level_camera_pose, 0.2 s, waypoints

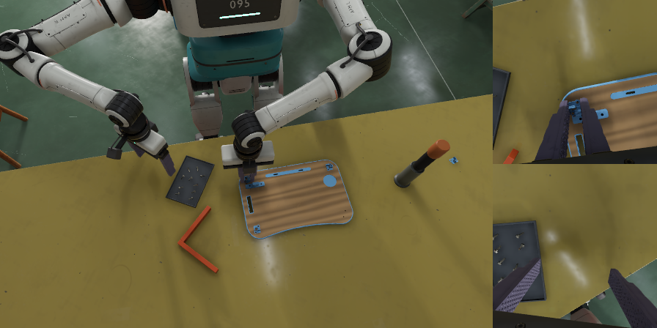R -265 821 407, 0 100 0, -84 0 54, 106. L 4 841 366, -1 100 0, 99 1 12, 18. Base. Camera 871, 0 90 44, 100 0 0
R434705352500600500416500554106 L501710341499600500599501512018 B500500500

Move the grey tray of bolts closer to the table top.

L501710341499600500599501512014
